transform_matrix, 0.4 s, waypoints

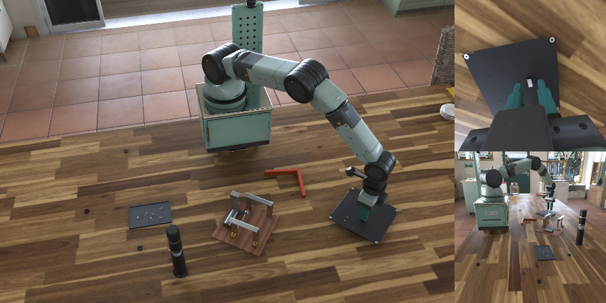R 490 343 68, 0 1 -100, 66 -75 0, 28. Camera 1272 -223 1213, -71 11 -70, 18 98 -3
matrix: 0.750 0.662 0.002 0.490 0.662 -0.750 0.005 0.343 0.005 -0.003 -1.000 0.068; gripper: 0.028

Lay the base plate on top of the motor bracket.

matrix: 0.748 0.664 0.001 0.489 0.664 -0.748 0.005 0.343 0.004 -0.003 -1.000 0.039
